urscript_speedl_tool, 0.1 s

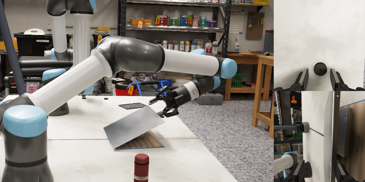R 94 354 1430, -88 43 -20, 42 90 10, 53. L -314 445 2131, 0 100 0, -5 0 100, 40. Camera 485, 1 19 98, 100 -4 0

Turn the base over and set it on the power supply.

speedl(in_tool([0.002, 0.066, 0.014, 0.00, 0.00, 0.00]), a=5) # right
rq_move(61) # right
speedl(in_tool([0.001, 0.000, 0.000, 0.00, 0.00, 0.00]), a=5) # left
rq_move(135) # left
